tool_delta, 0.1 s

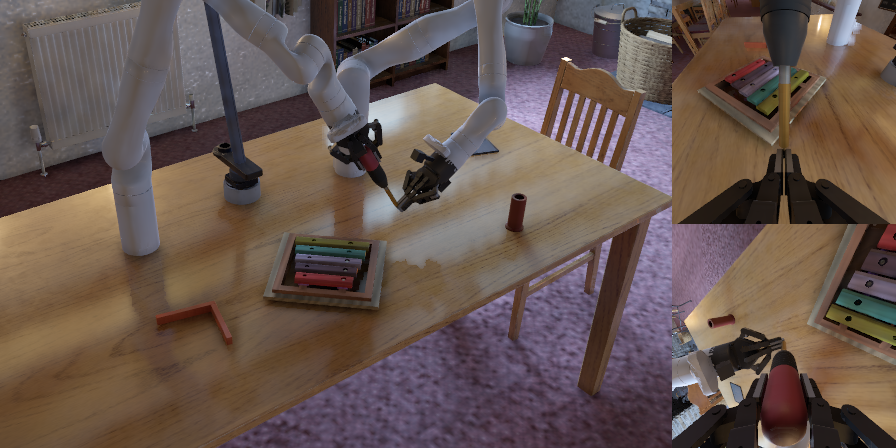R 86 874 1609, 45 86 23, -86 49 -17, 35. L 189 1028 1664, -69 61 -38, -48 0 88, 2. Camera 1126, 1 55 84, 100 -2 0

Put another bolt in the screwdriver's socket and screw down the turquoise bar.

R500500499500500500465 L500500500500500500498
